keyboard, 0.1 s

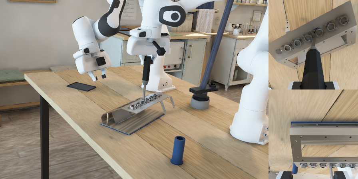R -128 408 1390, 41 87 -28, 56 1 83, 52. L 83 303 1330, -1 100 1, -87 -1 -49, 28. Camera 595, 3 31 95, 100 -8 0

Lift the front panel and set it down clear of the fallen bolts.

R> d2 f2 s4 L> r5 x28
